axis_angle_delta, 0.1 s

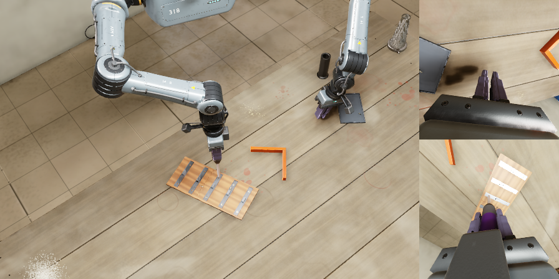R 445 -57 185, 0 1 -100, 99 -17 0, 33. L 334 382 69, -8 -25 -96, 7 -97 25, 10. Base. Camera 1356 -250 1563, -57 11 -81, 28 96 -7

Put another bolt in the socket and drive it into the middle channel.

right position: 0.0 0.0 0.1; rotation: -0.48 -0.06 0.88 0.1; gripper: 0.0
left position: -1.8 5.0 -0.1; rotation: 0.43 0.42 0.80 9.4
base: 0.0 0.0 0.0
